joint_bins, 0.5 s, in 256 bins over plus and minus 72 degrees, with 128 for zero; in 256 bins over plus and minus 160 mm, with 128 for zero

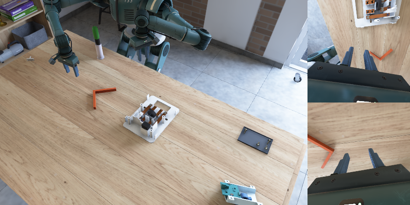R joints 93 17 -101 78 -85 82 54, 512 -56 110, -2 -1 -100, 10 -99 1, 56. L joints 82 73 -56 125 -75 113 124, 331 310 266, 0 0 -100, 94 -35 0, 31. Torso joints 341. Base. Camera 1103 913 1027, -55 -38 -75, -57 82 0

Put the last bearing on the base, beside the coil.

127 158 126 142 124 125 97 131 128 128 128 128 128 128 128 73 128 128 128 128
